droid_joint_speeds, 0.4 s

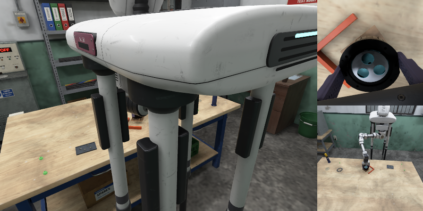R joints 70 99 -112 96 -83 67 -2, 716 -228 77, 0 0 -100, 42 -91 0, 89. Torso joints 675. Base. Camera -355 295 678, 76 -50 -42, -56 -83 -2

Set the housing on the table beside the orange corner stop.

[-0.04, -0.02, -0.08, 0.24, -0.14, -0.10, 0.31, 0.29, 0.000, 0.000, 0.000, 0.000]
